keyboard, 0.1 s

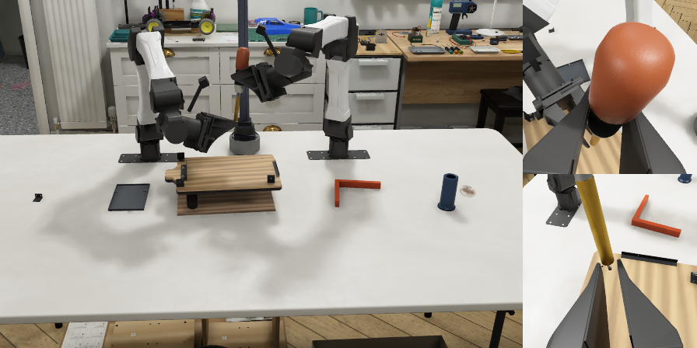R -78 625 1580, 88 37 30, 38 -17 -91, 14. L -62 504 1615, -86 44 26, 39 25 89, 29. Camera 835, 0 44 90, 100 0 0

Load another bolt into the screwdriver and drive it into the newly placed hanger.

L> x10
